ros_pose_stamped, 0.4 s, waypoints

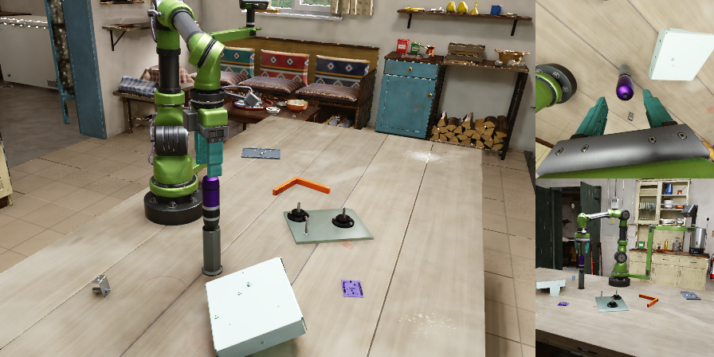R 234 -195 1022, 0 -1 -100, 77 -64 0, 62. Camera 668 -895 1361, -36 84 -41, 91 41 4
pose: {position: {x: 0.2340, y: -0.1952, z: 1.0217}, orientation: {x: 0.904, y: 0.427, z: -0.001, w: 0.003}}
gripper: {position: 0.0618}

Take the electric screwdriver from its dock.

pose: {position: {x: 0.2354, y: -0.1937, z: 1.0085}, orientation: {x: 0.904, y: 0.428, z: -0.001, w: 0.003}}
gripper: {position: 0.0648}
